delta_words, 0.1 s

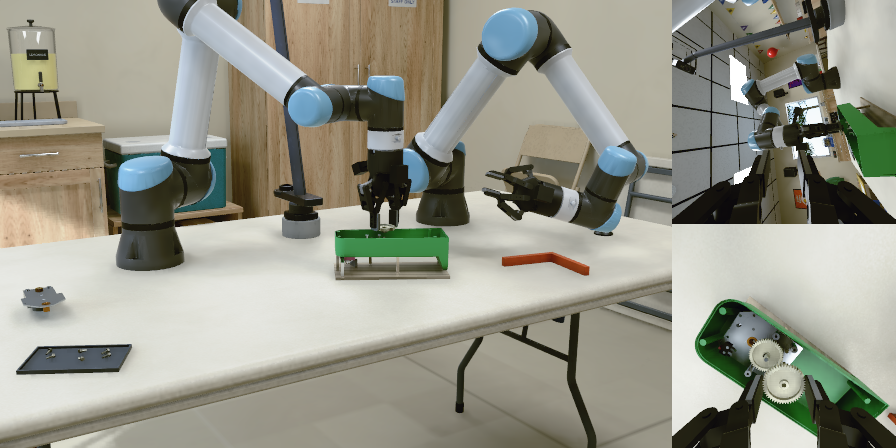R 102 336 1581, 0 100 1, 78 0 63, 45. L 358 282 1690, -95 -29 -8, -25 92 -31, 30. Camera 452, 0 21 98, 100 0 0

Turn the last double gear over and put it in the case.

R down 1 tipaway 0 close 10 L right 0
